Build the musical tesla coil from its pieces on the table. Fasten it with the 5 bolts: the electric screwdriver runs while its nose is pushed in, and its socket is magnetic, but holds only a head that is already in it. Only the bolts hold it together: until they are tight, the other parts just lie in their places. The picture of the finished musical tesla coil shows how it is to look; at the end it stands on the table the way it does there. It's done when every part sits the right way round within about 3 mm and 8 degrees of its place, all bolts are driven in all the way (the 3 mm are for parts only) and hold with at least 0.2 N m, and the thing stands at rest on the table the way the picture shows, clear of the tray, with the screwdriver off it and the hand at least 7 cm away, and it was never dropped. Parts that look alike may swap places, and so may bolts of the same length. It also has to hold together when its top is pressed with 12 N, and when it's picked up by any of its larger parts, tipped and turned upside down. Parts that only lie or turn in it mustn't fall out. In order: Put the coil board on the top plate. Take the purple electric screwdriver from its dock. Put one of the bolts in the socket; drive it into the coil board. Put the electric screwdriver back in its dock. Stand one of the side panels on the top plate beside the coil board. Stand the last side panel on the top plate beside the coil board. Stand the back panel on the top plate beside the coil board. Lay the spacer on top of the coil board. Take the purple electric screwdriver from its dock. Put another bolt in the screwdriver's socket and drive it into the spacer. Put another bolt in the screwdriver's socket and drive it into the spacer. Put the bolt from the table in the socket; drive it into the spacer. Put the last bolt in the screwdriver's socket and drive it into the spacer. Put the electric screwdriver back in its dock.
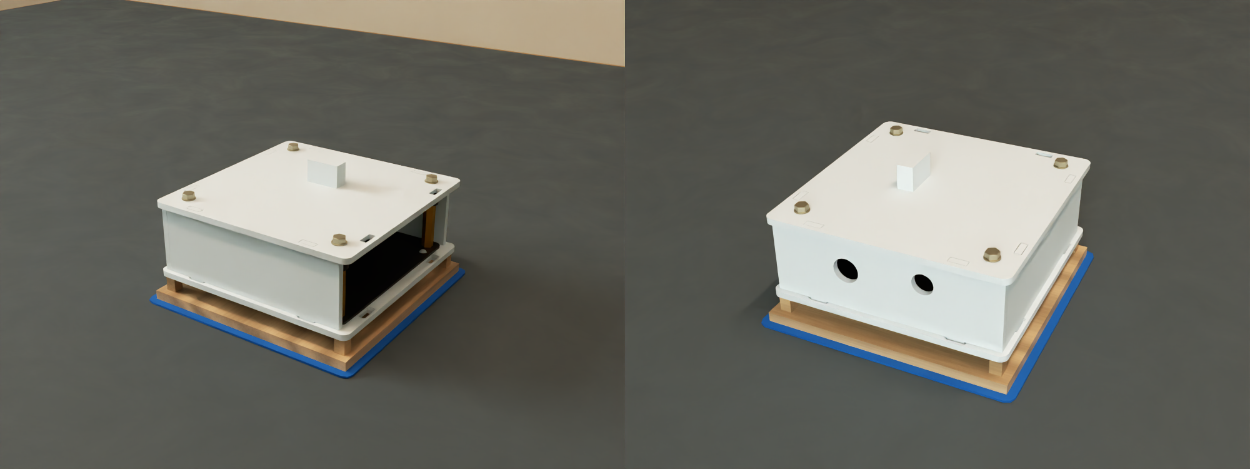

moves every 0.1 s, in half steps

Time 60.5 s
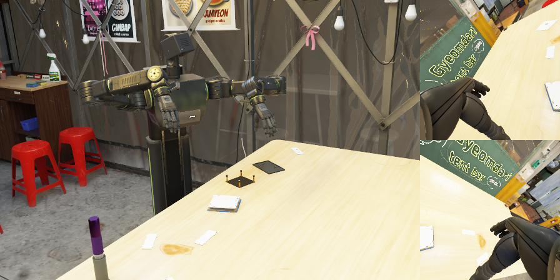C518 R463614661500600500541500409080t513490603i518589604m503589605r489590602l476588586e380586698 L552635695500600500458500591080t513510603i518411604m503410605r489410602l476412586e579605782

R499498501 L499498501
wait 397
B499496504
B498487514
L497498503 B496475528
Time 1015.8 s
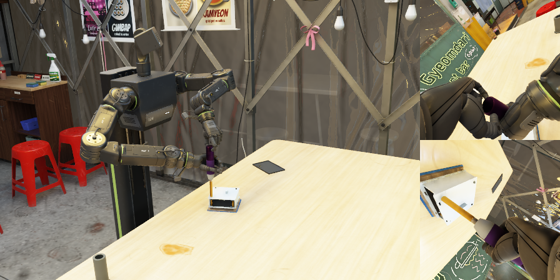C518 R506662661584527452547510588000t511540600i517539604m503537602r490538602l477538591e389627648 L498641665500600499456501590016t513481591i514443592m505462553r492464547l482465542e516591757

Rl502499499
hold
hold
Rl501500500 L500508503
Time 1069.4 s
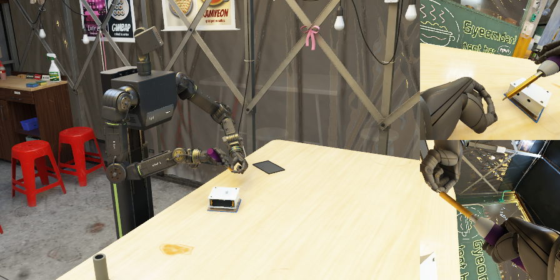C518 R513666685568546443571437533000t511541600i517539604m503537602r490538602l477539591e395677710 L523689718455560434417500556000t515465590i517457591m505463554r492464548l482466544e512649833

hold
hold
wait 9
Rl499498499
hold
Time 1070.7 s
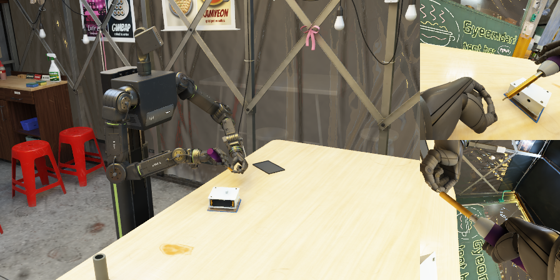C518 R513666685568546443571437533000t511541600i517539604m503537602r490538602l477539590e395677710 L523689718455560434417500556000t515465590i517457591m505463554r492464548l482466544e512649833

hold
Rl498499500
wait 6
Rl499498499
hold
hold
hold
hold
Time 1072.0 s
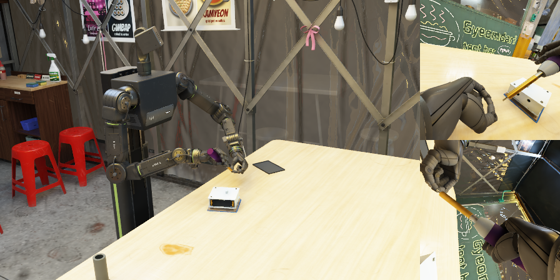C518 R513666685568546443571437533000t511541600i517539604m503537602r490538602l477539590e395677710 L523689718455560434417500556000t515465590i517457591m505463554r492464548l482466544e512649833

hold
Rt510525484
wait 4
Rl499499500
hold
hold
R499498499 L500498497t500497498i500503499
R500494494496498501500 L503492486502502496500t499504501i499495501m500500502r500500501l500500501
R505490487490494504500 L511482471504504493500t498516503i498482502m500500505r500503503l501502503
R511482476480488508500 L522466444510506488500t497522501i497475501r500501504l500501504
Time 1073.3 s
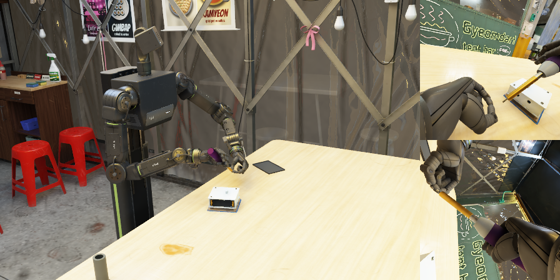C518 R514665685568546443571439535000t511541600i517539604m503537602r490538602l477539590e396677708 L524689716455561435418501557000t514469591i516452592m505463556r492465549l482466545e513649831

R515476464471482510500 L531452422513510482500t498520500i497479499m500500505e548470420
R520472454464478512500 L533438403516512479500t499513500m500501504r500500502l500500502
R523468448460476516500 L532424396519516477500t500506499r500500502
R523466446457476516500 L527412398522518474500t500503499l500500501
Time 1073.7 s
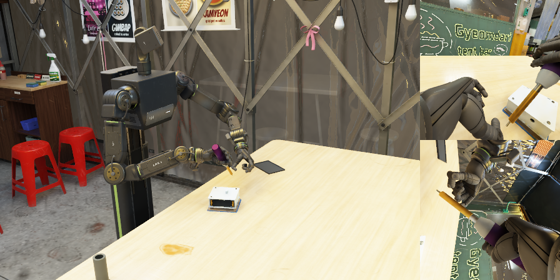C518 R517661679571539442569450552000t511541600i517539604m503537602r490538602l477539590e397671689 L529681703458570443422504562029t512489592i513431591m505464562r492466553l482467548e521644817

R523466446457474516500 L523402402524520472500r500500502l500500502
R522466447457474516500 L516394409525522468500
R519466447458474517500 L508386415527524467500r500500502
R517466445458476517500 L503378421527524467500e526400388
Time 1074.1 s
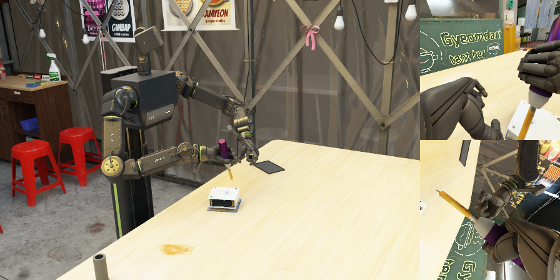C518 R521657672576533443565468569000t511541600i517539604m503537602r490538602l477539590e401656667 L532668689463581455429506570030t512490591i513431591m505464562r492466555l482467550e528632799

R517466445458476517500 L500374426528524466500
R519468444458476517500 L494372435528524466500
R520470445460476516500 L486374444529524464500
R519476450464478514500 L480376458529524467500
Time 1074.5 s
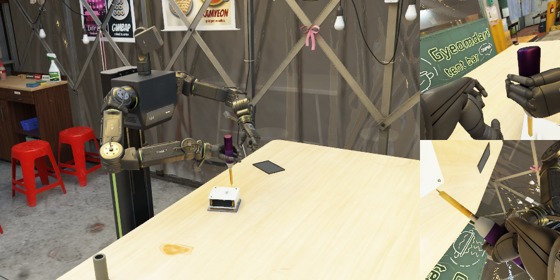C518 R525652662581526447556494583000t511541600i517539604m503537602r490538602l477539590e404637652 L533647677476594475442507581030t512491591i513431591m505464562r492466556l482467550e530616783

R516488455468480513500 L476378468529522467500
R510508466477486511500 L471380478529520467500
R505526479i498480487 L469386485527518467500e472392441
R500530492 L473408492522514474500e475400458
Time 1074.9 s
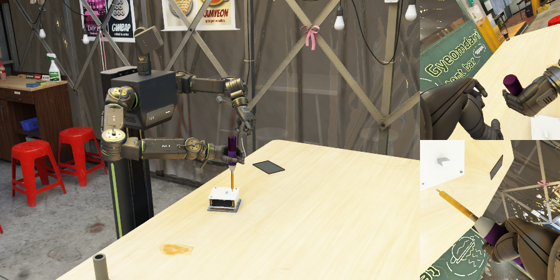C518 R528652656584523451548509587000t511541600i517538604m503537602r490538602l477539590e408624647 L529628672492599493453503588030t512491591i513431591m505464562r492466556l482467550e526600771

R500526500 L480432499515510481500e478416474
R498514504i498481488 L489458502509504489500
hold
hold
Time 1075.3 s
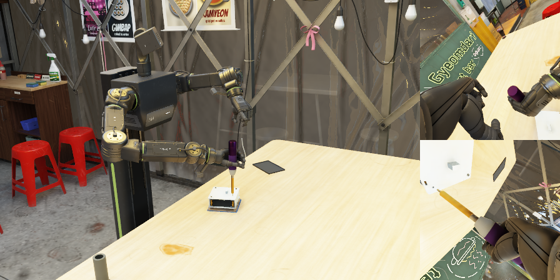C518 R528655656584523451548510587000t511541600i517538603m503537602r490538602l477539590e408626647 L527620672500600500457500590030t512491591i513431591m505464562r492466556l482467550e524589768

hold
R498498504
hold
hold
Rl500498500
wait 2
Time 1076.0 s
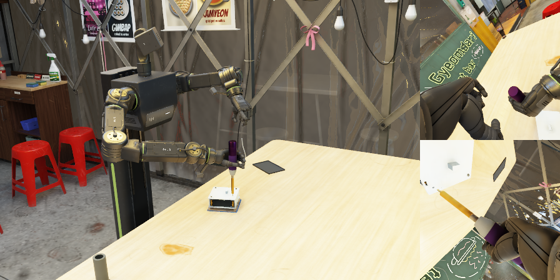C518 R528656656584523451548510587000t511541600i517538603m503537602r490538602l477539591e408626647 L527619672500600500456500590030t512491591i513431591m505464562r492466556l482467550e523589768

hold
Rl500498499
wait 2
R497498503
R499500501
R497504500
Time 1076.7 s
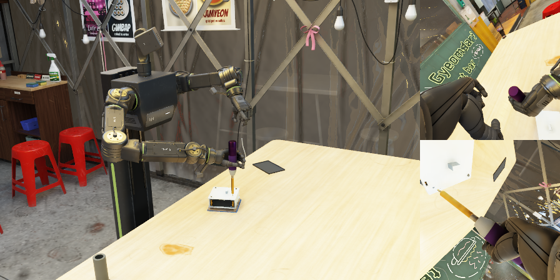C518 R528656655584523451548510587000t511541600i517538603m503537602r490538602l477539590e408626647 L527619672500600500456500590030t512491591i513431591m505464562r492466556l482467550e523589768

hold
R497506503l499499500
Rt510525484
R498504504
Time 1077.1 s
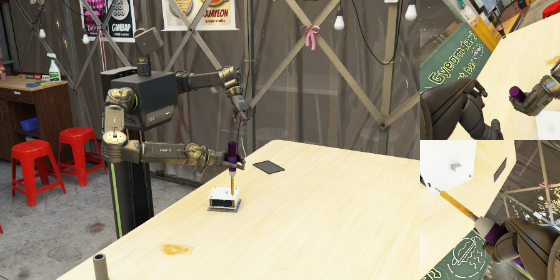C518 R528657655584523451548510587000t511541600i517538603m503537602r490538602l477539591e408626647 L527619672500600500456500590030t512491591i513431591m505464562r492466556l482467550e523589768

hold
hold
R500500506
hold
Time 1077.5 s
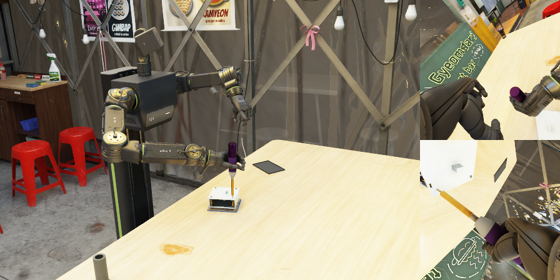C518 R528658655584523451548510587000t511541600i517538603m503537602r490538602l477539591e408627647 L527619672500600500456500590030t512491591i513431591m505464562r492466556l482467550e523589768

R497500506
Rl500498499
R497498503
hold
hold
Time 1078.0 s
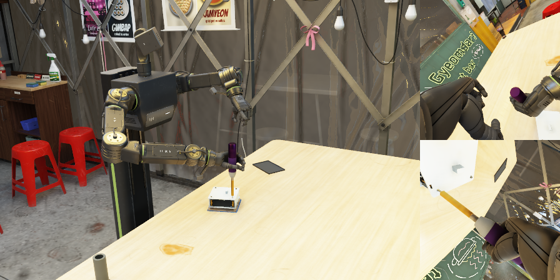C518 R528658655584523451548510587000t511541600i517538603m503537602r490538602l477539590e408627648 L527619672500600500456500590030t512491591i513431591m505464562r492466556l482467550e523589768

R500498503l499499500
R501498504
R500498506
R498498507
R497498506
R497498503
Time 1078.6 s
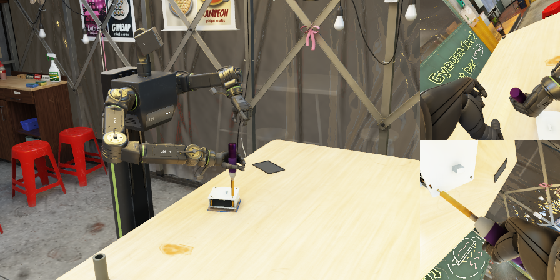C518 R528658655584523451548510587000t511541600i517538603m503537602r490538602l477539591e408627648 L527619672500600500456500590030t512491591i513431591m505464562r492466556l482467550e523589768

hold
R499498501
R500498503
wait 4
Rl500498499
R497498503
R497500503
R496502504
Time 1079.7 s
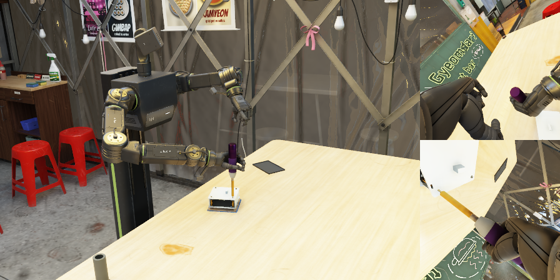C518 R528658655584523451548510587000t511541600i517538603m503537602r490538602l478538590e408627648 L527619672500600500456500590030t512491591i513431591m505464562r492466556l482467550e523589768

R497502506l499499500
R498502504
R498502504499500501500
hold
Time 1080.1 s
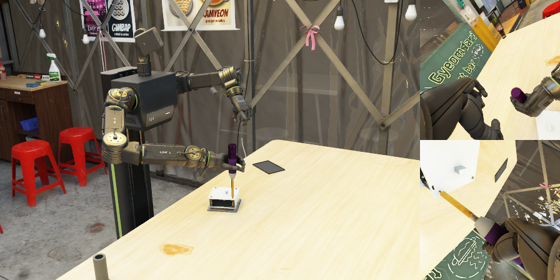C518 R528659655584523451548510587000t511541600i517538603m503537602r490538602l477539590e408628648 L527619672500600500456500590030t512491591i513431591m505464562r492466556l482467550e523589768

R498502504
Rm501495497
hold
R498500504
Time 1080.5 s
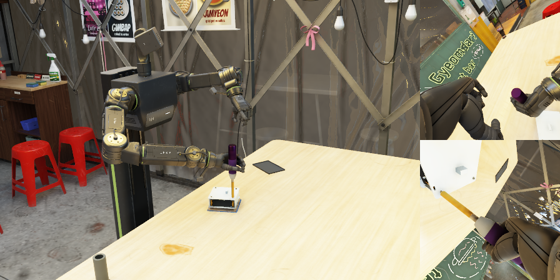C518 R528659655584523451548510587000t514541600i518539604m505538602r490538602l477539590e408628648 L527619672500600500456500590030t512491591i513431591m505464562r492466556l482467550e523589768

Rt507525484
Ri497476486l500499500
Ri496475485
hold
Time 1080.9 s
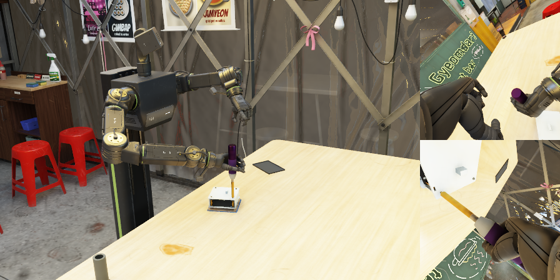C518 R527660655584523451548511587000t514541600i519542605m505538602r490538602l477539591e408628648 L527619672500600500456500590030t512491591i513431591m505464562r492466556l482467550e523589768

Rt506525484l501498499
R500498503t505525484
hold
Ri496474484l501499500
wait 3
Rt505525485l502499499
hold
hold
Rl501500500
Rl500501500
hold
Rt504525485
hold
hold
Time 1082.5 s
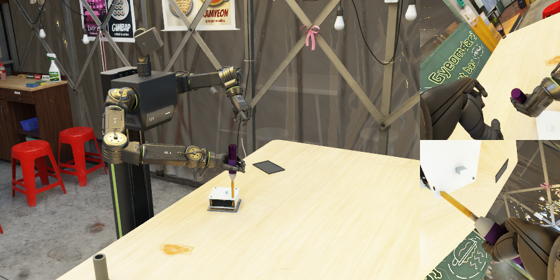C518 R528659655584523451548511587000t514541601i519542605m505538602r490538602l479540590e408628648 L527619672500600500456500590030t512491591i513431591m505464562r492466556l482467550e523589768

Rl500501500
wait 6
Rt503525485
Rl500501500
hold
Ri496473483
hold
Rl500501500
hold
hold
Rl498502501
Rt503524485
hold
hold
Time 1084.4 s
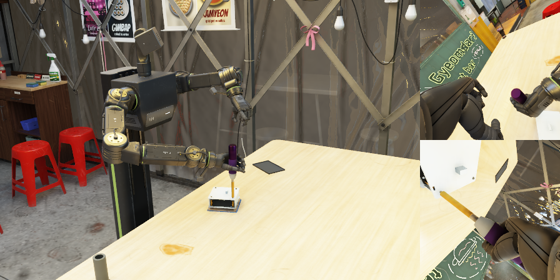C518 R528659655584523451548510587000t514541601i519542605m505538602r490538602l477543591e408628648 L527619672500600500456500590030t512491591i513431591m505464562r492466556l482467550e523589768

hold
Rt502524485
hold
hold
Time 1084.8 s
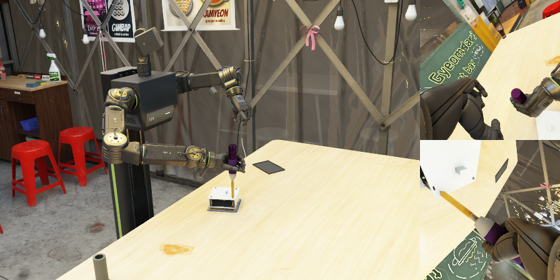C518 R528659655584523451548510587000t514541601i519542605m505538602r490538602l477544591e408628648 L527619672500600500456500590030t512491591i513431591m505464562r492466556l482467550e523589768

hold
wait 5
L499502501
Rt501524486 L494506497
L489516488
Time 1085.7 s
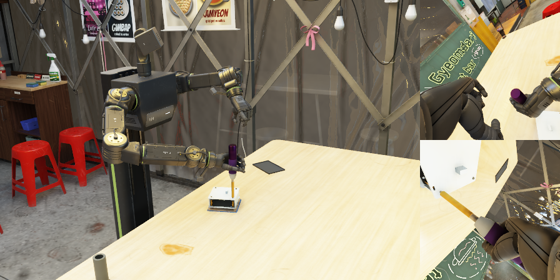C518 R528659655584523451548510587000t514541601i519542605m505538602r490538602l477544591e408628648 L527620672500600500456500590030t512491591i513431591m505464562r492466556l482467550e523589768

L484530477
L479542465
L474550461
L470552459
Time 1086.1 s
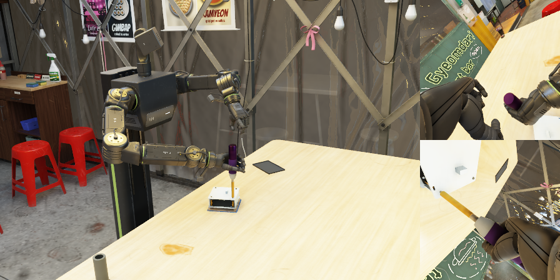C518 R528659655584523451548510587000t514541601i519542605m505538602r490538602l477544591e408628648 L524627666500600500456500590030t512491591i513431591m505464562r492466556l482467550e521592763

L472552461
L476550468
L481544477
L488540487
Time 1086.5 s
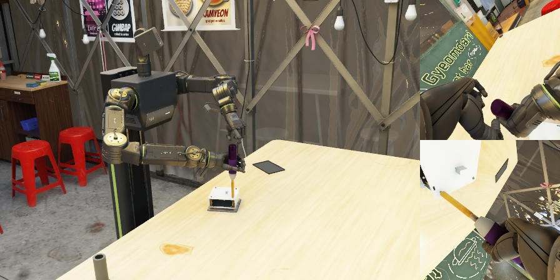C518 R528659655584523451548510587000t514541601i519542605m505538602r490538602l477544591e408628648 L520635660500600500456500590030t512491591i513431591m505464562r492466556l482467550e517596758

R498498504t501523486 L493536496
L497530500
L499524501
hold
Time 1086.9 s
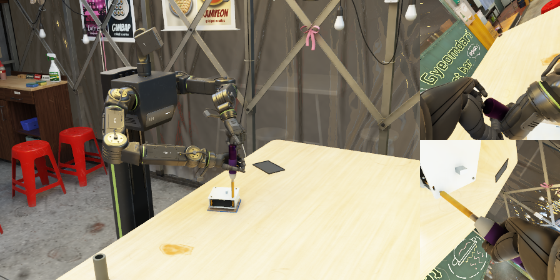C518 R528659655584523451548510587000t514541601i519542605m505538602r490538602l477544591e408628648 L520640660500600500456500590030t512491591i513431591m505464562r492466556l482467550e516599757

Rt500523486 L498506504
L498502504
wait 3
Lm499499502
Lt501496500i501504501m500500501
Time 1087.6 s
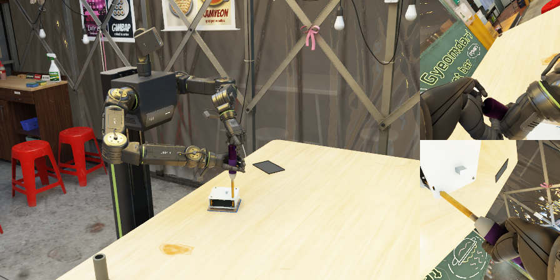C518 R528659655584523451548510587000t514541601i519542605m505538602r490538602l477544591e408628648 L519640660500600500456501590030t512490591i513431591m505464562r492466556l482467550e517600757

Lt501495500i501505501
Lm500500501
Rt500523487 Lt500496500i500505500
Lt500497500i500505500
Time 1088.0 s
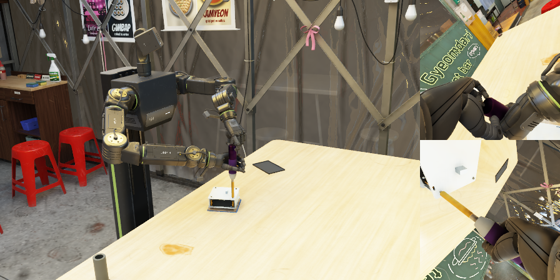C518 R528659655584523451548510587000t514541601i519542605m505538602r490538602l477544591e408628648 L519640660500600500456501590022t513485591i514437592m505464561r492466556l482467550e517600757

Li500505500
Rt499523487 Lt501501500i501505500
Lt500503500i501505500
Li501505500
Lt500493498i501507497m500500501r500500499l500500499
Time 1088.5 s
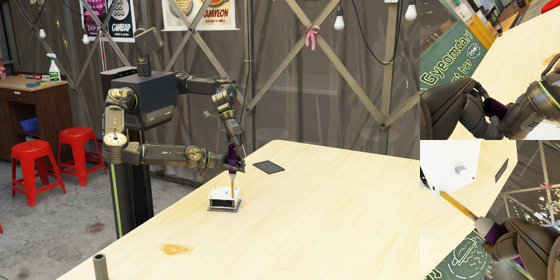C518 R528659655584523451548510587000t514541601i519542605m505538602r490538602l477544591e408628648 L520640660500600500456501590020t513486591i514443592m505464561r492466556l482467550e517600757

Rl500499500 Lt502482495i503515492m500500498r500500497l500500498
Lt503474491i505521486m500500497
Li504521486l501500498
Rl501499500 Lt503475490i505524485m500500497r500500498l501500498
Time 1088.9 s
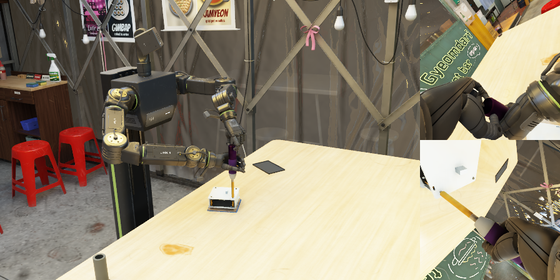C518 R528659655584523451548510587000t514541601i519542605m505538602r490538602l477543591e408628648 L519640660500600500456500590016t513483591i514444592m505464559r492466553l482467548e517600757

Lt503475489m500500497r500500498
Lr500500498l500500498
Lm500500497r500500498l500500498
Li506524484r500500498
Rt498523487 Lr500500498l500500498
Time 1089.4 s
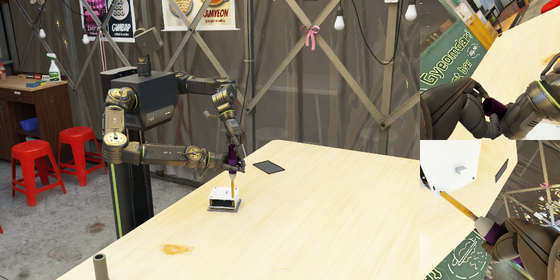C518 R528659655584523451548510587000t514541601i519542605m505538602r490538602l478542591e408628648 L519640660500600500457500590016t513482591i514443592m505464554r492466550l482467545e517600757

R498500504 Li506525483m500499498r500500498
R497502503 L500504503l500499499
R497504503l501500500 L500508503r499499499l500499499
R497506503 L500508503
R498506504t498523486i496473482 L500510503l500499499
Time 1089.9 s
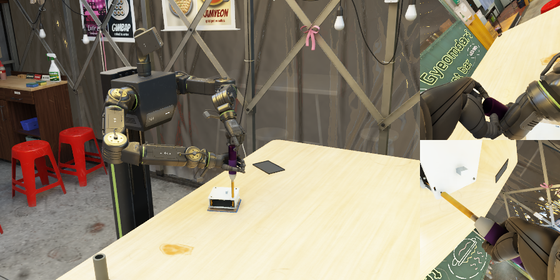C518 R528660655584523451548510587000t514541601i519542605m505538602r490538602l478542591e408628648 L519640660500600500457500590016t513481591i514443592m505463553r492465548l482466543e516600757

R498506504 Lr500499499
L500508503
R500504503 Lr500499499
R500504503i496474483
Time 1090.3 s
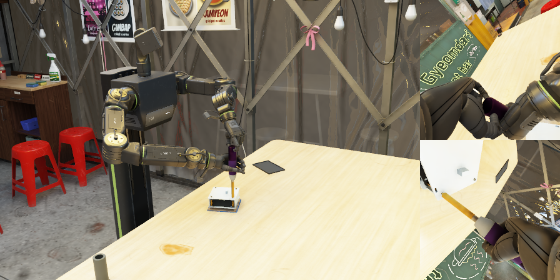C518 R528661655584523451548510587000t514541601i519541605m505537602r490538602l478542591e409629648 L519641660500600500457500590016t513481591i514443592m505463553r492465547l482465543e517600757

L500508503
R500504503 Li506524484
R499506501 L501510501
hold
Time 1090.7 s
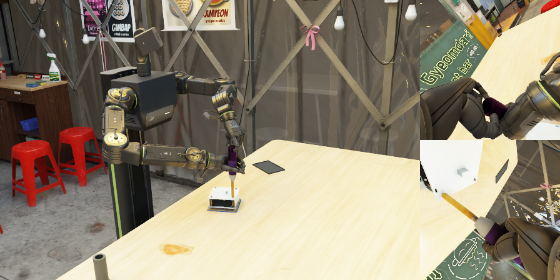C518 R528661655584523451548510587000t514541601i519541605m505537602r490538602l478542591e409629648 L519641660500600500457500590016t513481591i514443592m505463553r492464547l482465543e517601757

R499506501 L501510501
R500506503
R500508503 L503512503
hold
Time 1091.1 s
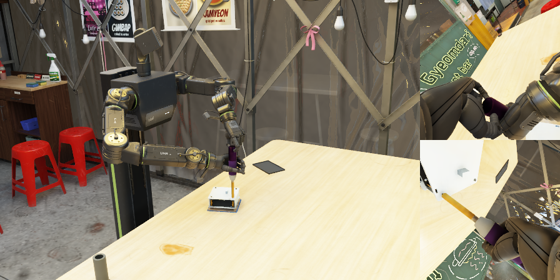C518 R528661655584524451548510587000t514541601i519541605m505537602r490538602l478542591e409628648 L519641660500600500457501590016t513481591i514443592m505463553r492464547l482465543e516601757

L501512501
Rt497523486l501500500 Lt502476488
hold
hold
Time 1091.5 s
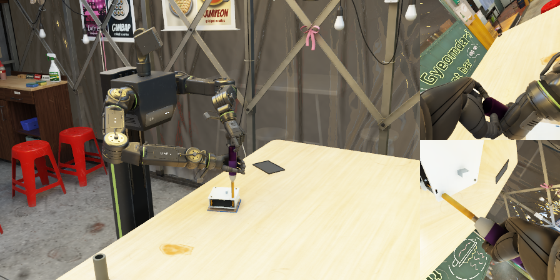C518 R528661655584524451547510587000t514541601i519541605m505537602r490538602l478543591e409628648 L519641660500600499457501590016t513481591i514443592m505463553r492464547l482465543e517601757

hold
hold
hold
hold
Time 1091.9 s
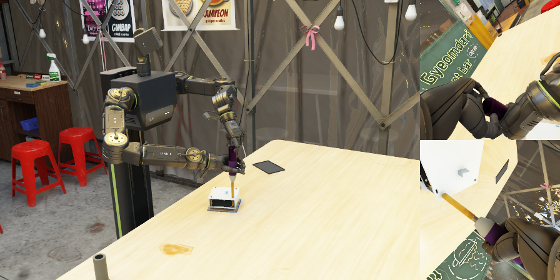C518 R528661655584524451547510587000t514541601i519541605m505537602r490538602l478543591e409629648 L519641660500600500457501590016t513481591i514443592m505463553r492464547l482465543e516601757

hold
hold
hold
hold
